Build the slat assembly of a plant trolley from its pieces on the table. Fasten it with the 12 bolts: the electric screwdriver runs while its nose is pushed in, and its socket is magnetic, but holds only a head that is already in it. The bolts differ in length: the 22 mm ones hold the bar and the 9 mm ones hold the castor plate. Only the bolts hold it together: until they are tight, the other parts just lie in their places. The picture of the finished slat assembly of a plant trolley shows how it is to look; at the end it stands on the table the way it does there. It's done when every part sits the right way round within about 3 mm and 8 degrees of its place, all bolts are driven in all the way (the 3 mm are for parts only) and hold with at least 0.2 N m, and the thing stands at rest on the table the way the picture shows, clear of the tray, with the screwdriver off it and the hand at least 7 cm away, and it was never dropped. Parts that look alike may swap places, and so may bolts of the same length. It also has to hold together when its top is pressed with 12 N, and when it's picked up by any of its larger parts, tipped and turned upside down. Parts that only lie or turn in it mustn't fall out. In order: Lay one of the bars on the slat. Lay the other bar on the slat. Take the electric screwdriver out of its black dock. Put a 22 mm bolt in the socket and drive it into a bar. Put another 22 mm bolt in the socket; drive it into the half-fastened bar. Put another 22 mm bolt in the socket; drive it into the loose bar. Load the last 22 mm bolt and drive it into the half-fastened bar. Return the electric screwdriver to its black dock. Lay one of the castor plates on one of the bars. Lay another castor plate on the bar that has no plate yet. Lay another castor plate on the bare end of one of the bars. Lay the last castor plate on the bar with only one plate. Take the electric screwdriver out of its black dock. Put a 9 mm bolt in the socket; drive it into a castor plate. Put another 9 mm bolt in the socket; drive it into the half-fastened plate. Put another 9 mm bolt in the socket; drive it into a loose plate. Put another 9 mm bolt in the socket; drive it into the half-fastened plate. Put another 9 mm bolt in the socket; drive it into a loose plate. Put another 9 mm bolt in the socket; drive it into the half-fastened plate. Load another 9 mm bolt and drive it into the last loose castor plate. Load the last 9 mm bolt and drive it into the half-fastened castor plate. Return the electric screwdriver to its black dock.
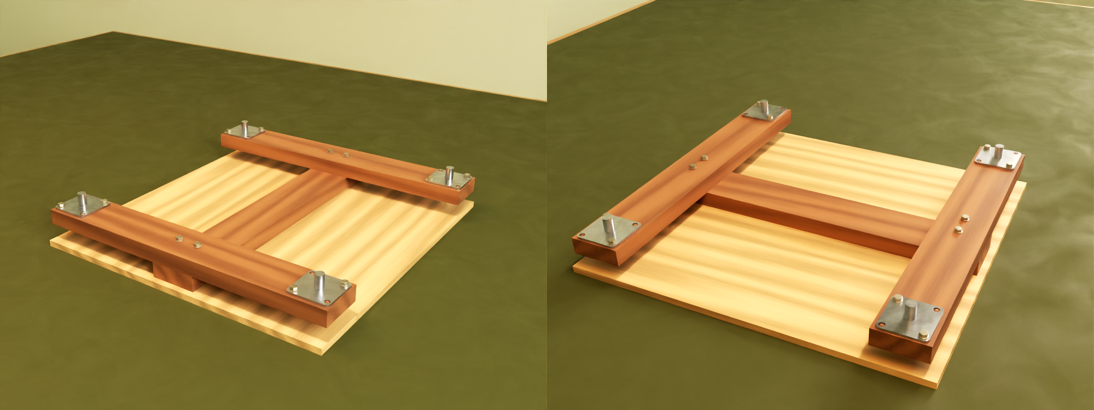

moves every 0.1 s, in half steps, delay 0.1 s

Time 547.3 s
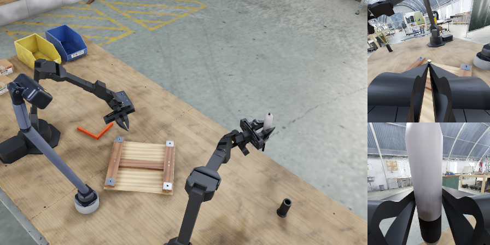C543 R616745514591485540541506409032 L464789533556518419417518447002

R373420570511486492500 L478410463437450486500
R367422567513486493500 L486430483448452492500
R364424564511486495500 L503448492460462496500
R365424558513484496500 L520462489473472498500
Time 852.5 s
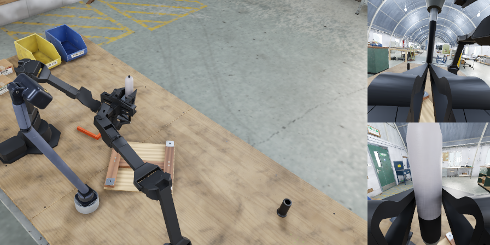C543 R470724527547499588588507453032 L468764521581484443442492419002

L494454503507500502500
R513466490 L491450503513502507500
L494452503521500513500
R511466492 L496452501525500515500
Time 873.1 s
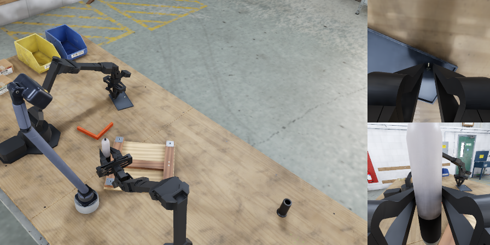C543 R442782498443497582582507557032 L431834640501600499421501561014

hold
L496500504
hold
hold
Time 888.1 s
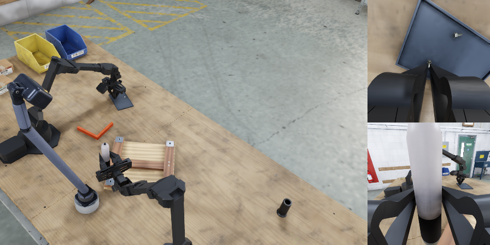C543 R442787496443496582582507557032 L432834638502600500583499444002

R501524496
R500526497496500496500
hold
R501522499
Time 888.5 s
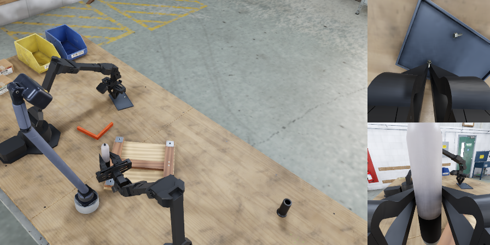C543 R442788496443496582582507557032 L432834638502600500583499444002

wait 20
L500488506503500497500
L503468511506500494500
L503450514507498493500
L504436516
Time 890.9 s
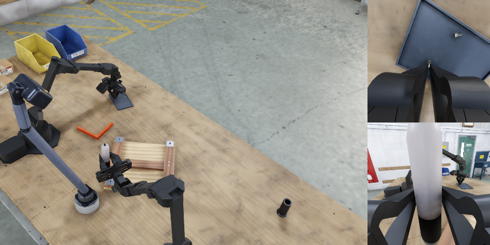C543 R442788496443496582582507557032 L432834638502600500583499444002

L510420510507494493500
L524410502507488493500
L543414487507478493500
L564426466503466494500
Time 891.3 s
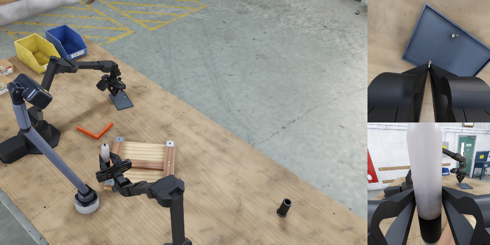C543 R442788496443496582582507557032 L432828638501600500586499448002

L587442444503454494500
L603450426503442494500
L612460409501436496500
L614470396500432494500
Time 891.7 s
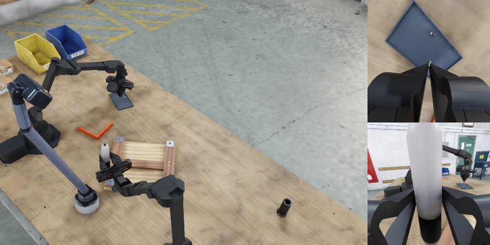C543 R442788496443496582582507557032 L443822629502600500597498476002

L608474390499432496500
L603470387500430494500
L596468383499430496500
L591468379499430496500
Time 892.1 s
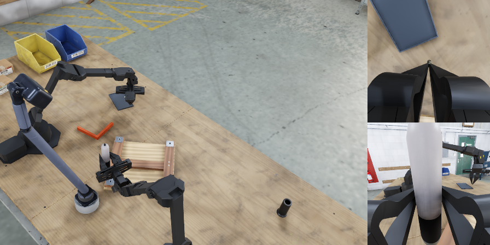C543 R442788496443496582582507557032 L461821609501600499597499523002

L584470374499432496500
L580470373499432496500
L572472370499432496500
L563472367499432496500
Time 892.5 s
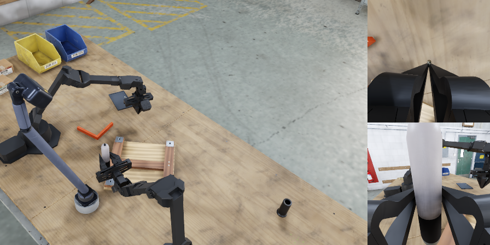C543 R442788496443496582582507557032 L472819589501600499580500560002

L555472361499432496500
L551472360499432496500
L545472357499432496500
L538474355499434496500
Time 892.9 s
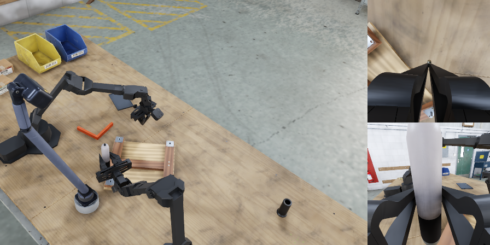C543 R442788496443496582582507557032 L478818570501600499553501585002

L531474351499434496500
L525472351499434496500
L518472352497434494500
L511474356497436494500
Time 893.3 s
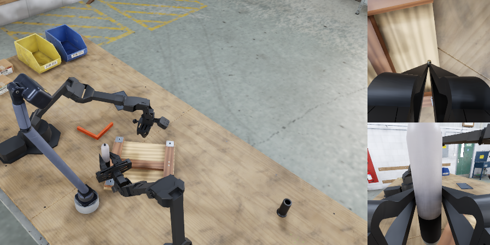C543 R442788496443496582582507557032 L482817546500600499515501599002

L505480364496440496500
L502490376496446496500
L501506397497456497500
L499524424499466499500
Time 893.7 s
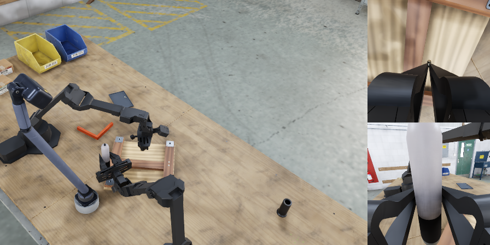C543 R442788496443496582582507557032 L482817525501600498480502598002

L501536452500478497500
L503540475
L502540490
L501534496499498499500
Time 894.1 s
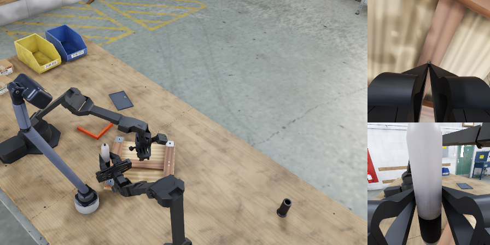C543 R442788496443496582582507557032 L481825518500600498469502595002

L501524496
L499516496
L499510496500500500500
L497508497
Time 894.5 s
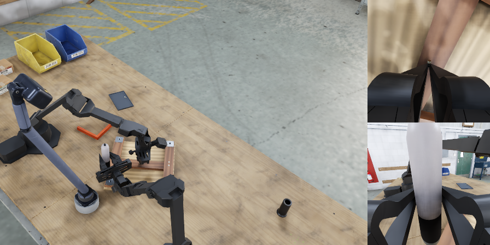C543 R442788496443496582582507557032 L481830518500600498468502595002

L497510497501500501500
L499512499
hold
L499512499500500503500
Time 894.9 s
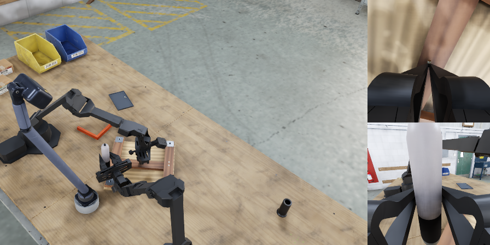C543 R442788496443496582582507557032 L481830518500600498468502595002

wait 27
R501518499
R501514499497500497500 L499510499
R501498499500500500500
R501476496504500504500
R503458497507500507500
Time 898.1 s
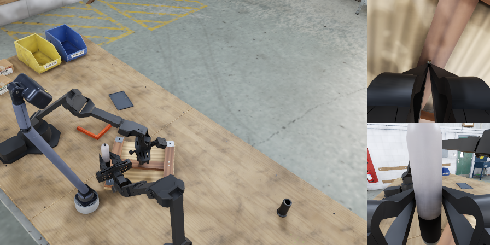C543 R442788496443496582582507557032 L481830518500600498468502595002

R503446497510500510500
R503440500513500510500
R503430500514500512500
R503416500515500513500
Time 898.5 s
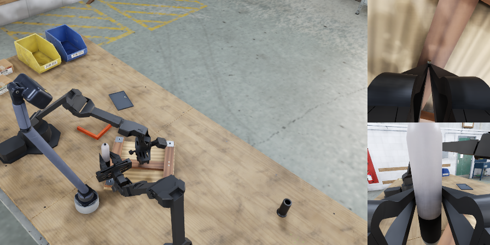C543 R442787496443495582582507557032 L481830518500600498468502595002

R503402503
R504386504
R504384507
R507382507513502507500
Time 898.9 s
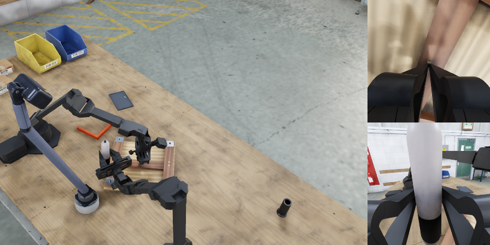C543 R442780496443493582581507557032 L481830518500600498468502595002

R507382507510502504500 L499508499500500500500
R507388504508502506500 L503490497500500497500
R506402503 L509462497499500493500
R504416501 L513438499496500490500
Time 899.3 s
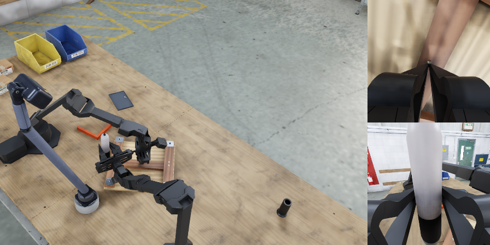C543 R442771497443495582582506557032 L481830518500600498468502595002

L514416500497498489500
R503442503510500507500 L517394509
R500454506508500506500 L517378520497500486500
R498448510511504506500 L506382541
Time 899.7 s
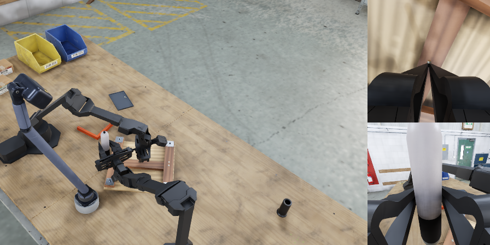C543 R442770497443496582582506557032 L481823518499600498468501595002

R498436518515508510500 L493392565497500489500
R498414530522514512500 L473406582497498491500
R495392541528518515500 L447422590
R502366551535526516500 L425440572489494497500
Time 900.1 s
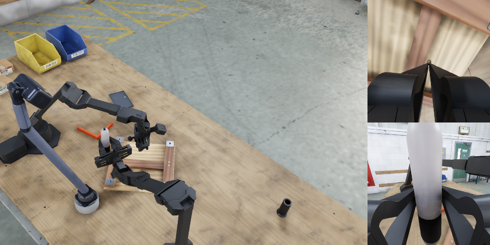C543 R442766500447491584584505553032 L478814527500600498469502595002

R513346560539536518500 L410454539476490498500
R528336564539544521500 L405464491457482505500
R543332564538552522500 L408470447438472510500
R555334563532558522500 L418462409420460515500
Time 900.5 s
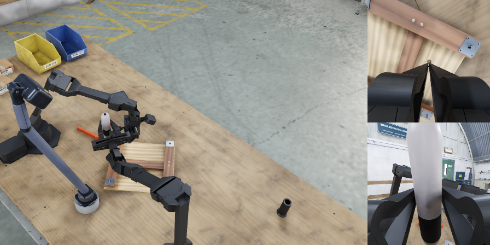C543 R444748510465474590593501537032 L464811532497599484462513592002

R568336559526564522500 L429446385406450521500
R580346554517570523500 L443422380398438524500
R590362547505574526500 L460400386392432526500
R593390539491572525500 L479382409392424526500
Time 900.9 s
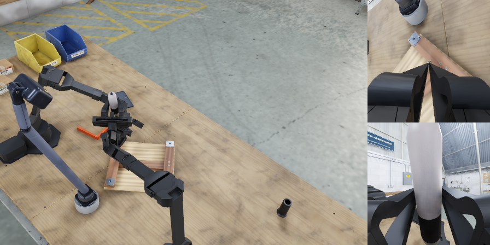C543 R456727522506463593600505496032 L451805513496573432432548555002

R589418529475568526500 L498372435393418528500
R575448517464556523500 L516368471395412529500
R558470505460542522500 L531370509396410531500
R535482496466526519500 L540382550400406529500
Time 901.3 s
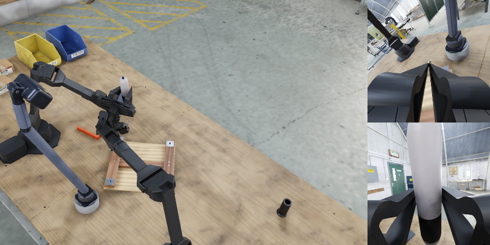C543 R467721527538480590593508463032 L450791504520532407413549498002

R520486492476516515500 L545396587403404529500
R516476485488508514500 L545418607412410527500
R517462478500502511500 L540438614423418524500
R517450475508500509500 L541456594442436517500
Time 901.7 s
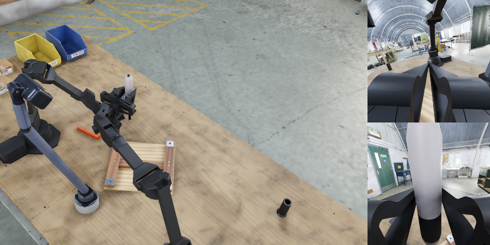C543 R470724528547498588588507453032 L457778515562495422423516438002

R517446475 L543468562459454512500
L542470526473472507500
L537468498
R517444478511500506500 L530462482492496497500
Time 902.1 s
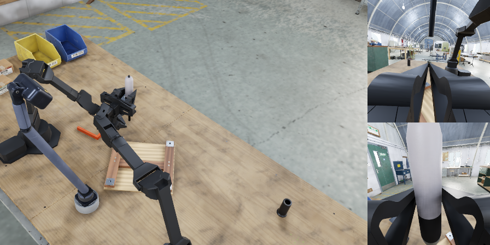C543 R470725528547499588588507453032 L464775525581486443442493419002

R515450480510500504500 L523452483496498493500
R514452483 L514452489497500491500
L506458492
hold
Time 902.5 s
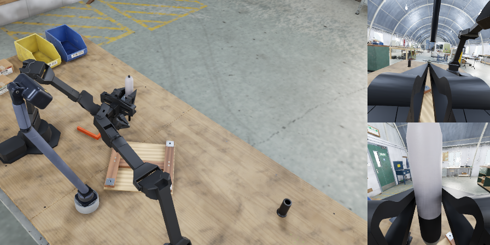C543 R470725528547499588588507453032 L467773523581485444442492419002

hold
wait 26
L497462497
R514454486 L497456497
L497446494
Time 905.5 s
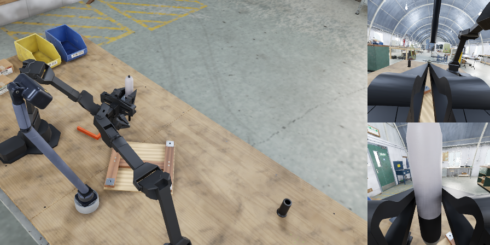C543 R470725528547499588588507453032 L467772523581486444442492419002

L496438493
L497436491500502489500
L497438491
R514456486 L496442493
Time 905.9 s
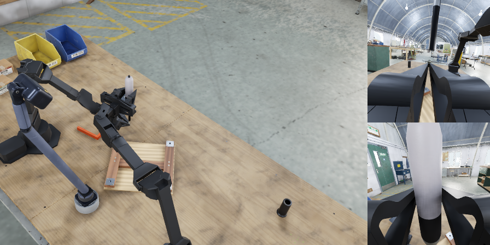C543 R470725528547499588588507453032 L467769523581485444442491419002

L496444493
R513460488508500503500 L496446493499502490500
L497450494
R512462489
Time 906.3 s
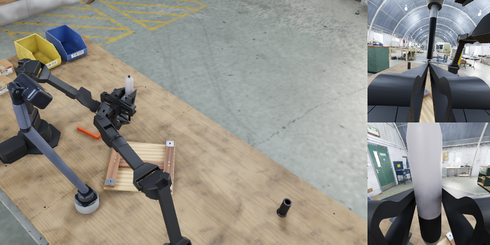C543 R470725528547499588588507453032 L467766522581485443442492419002

hold
L500462497
L503468497497500491500
L504470496
L506470494499500490500
R512462489
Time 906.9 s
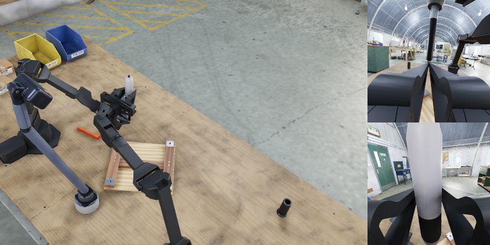C543 R470725528547499588588507453032 L467766522581485444442492419002

L504470493
L504472493
L504472493
L504472493
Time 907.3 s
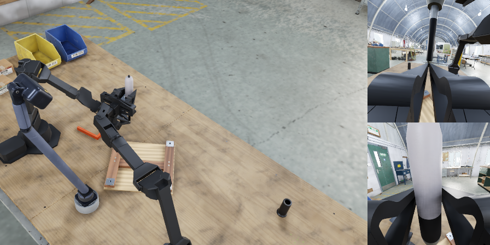C543 R470725528547499588588507453032 L468766522581485444442493419002

L504472493
R512462489507500504500
hold
hold
L502472493
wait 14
L501468496500500494500
R512462489507500504500 L499462501503500494500
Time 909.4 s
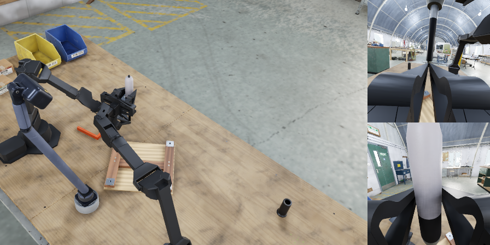C543 R470725528547499588588506453032 L468766522581485444442493419002

L497456503507500502500
L494452503513502507500
R509462489 L493450504520500512500
L494450506522500515500
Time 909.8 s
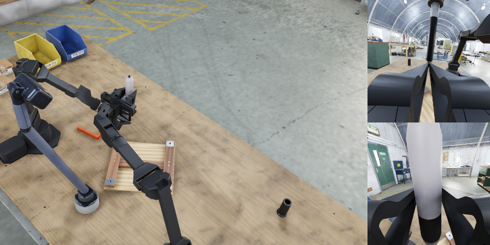C543 R470725528547499588588506453032 L468766522582494443442491419002

R510462487 L494450506525500515500
R517458486 L496448507525500515500
R517456486508496506500 L498452507524504510500
R517458486508492506500 L503460506518508505500
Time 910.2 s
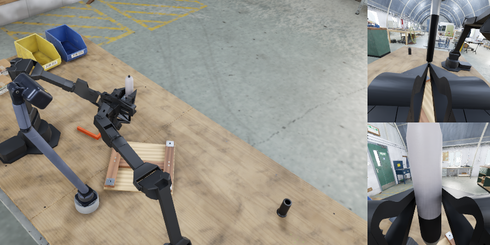C543 R470725528547499588588506453032 L467766522580516442443492418002

R516458488508486506500 L506464506513514499500
R514458489508480506500 L504464504507518493500
R513460490508478506500 L504468504503522492500
R512462489508476506500 L504468504500522492500
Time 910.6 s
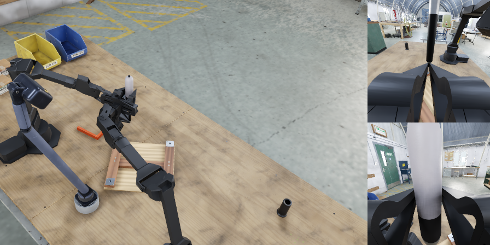C543 R470725528540499592592506460032 L467765522575522437437496423002

R512460489508476506500 L504468504499524493500
R510460487507476504500 L503468503499524493500
R510458487508476503500 L503468503499524493500
R510456487508476503500 L503468503500524492500
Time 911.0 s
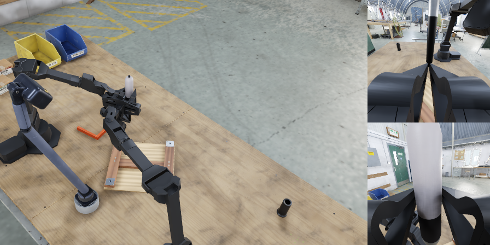C543 R469725529525499597597507475032 L467765522565522427426496433001

R512456486510476504500 L504468504499524493500
R513456488510476504500 L504470504499524493500
R512456486510476504500 L504470504499524493500
R510456487508476503500 L503470503499524493500
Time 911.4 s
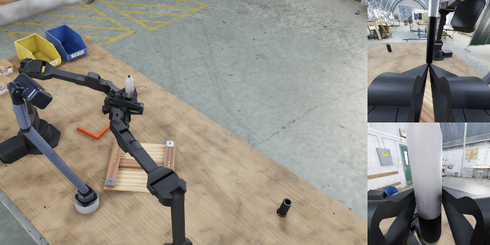C543 R468725529512499599599507488032 L467765522554522419417497444002

R510456485508476503500 L503470503499524493500
R509456483508476503500 L501470501499524493500
R512458483508480503500 L501472501499520493500
R512458483507484504500 L500472503499516493500
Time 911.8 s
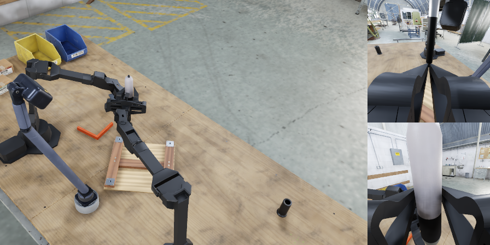C543 R467724529498498600600507502032 L467765522543522412410497456001

R514460483507490504500 L501472504499510493500
hold
hold
hold
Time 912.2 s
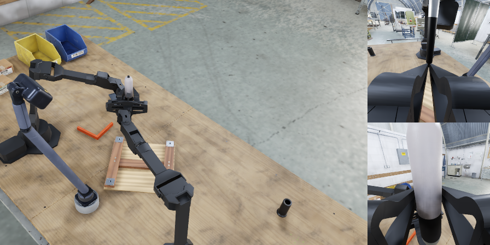C543 R466725528493498600600507507032 L467765522538522410408497460002

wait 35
R517458486
hold
L504472507499498493514
L504472507499498493506
hold
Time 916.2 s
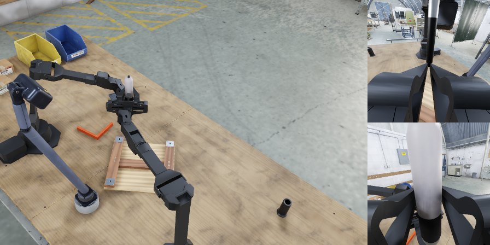C543 R466725528493499600600507507032 L467765522538522410408497460008

R513458488 L500474503
R507460490507500502500 L499476501
R506458489 L497480500499500496500
R507452487508500503500 L497488500
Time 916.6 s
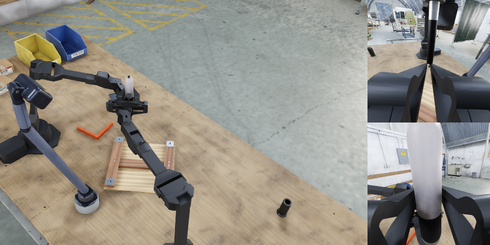C543 R466725528494499600600507506032 L467765522538522410408497460005

R507448487 L496494501
R509444486511500503500 L499500501500498497500
L499504501499498499500
L500506503
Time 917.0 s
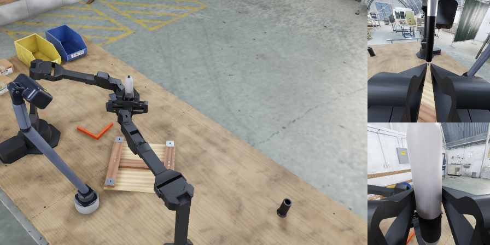C543 R466725528494499600600507506032 L467766522539522410408497460005

L501504501
L501502501
L501498501
hold
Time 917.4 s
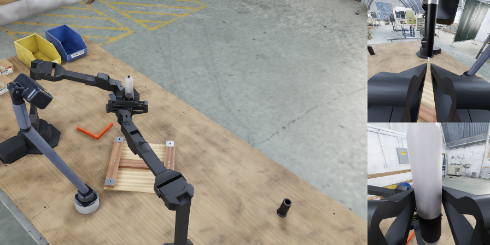C543 R466725528494499600600507506032 L467768522539522410408497460005

hold
hold
hold
hold
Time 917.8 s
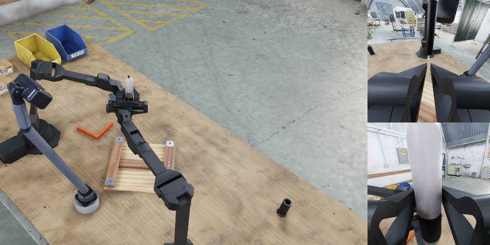C543 R466725528494499600600507506032 L467768522539522410408497460005

hold
hold
hold
hold
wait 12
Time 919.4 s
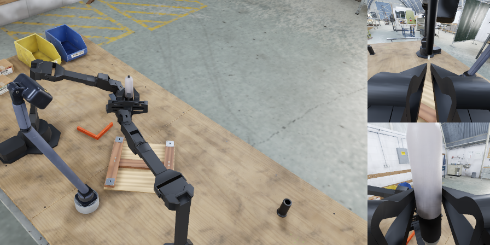C543 R466725528494499600600507506032 L467768522539522410408497460005

hold
hold
hold
hold
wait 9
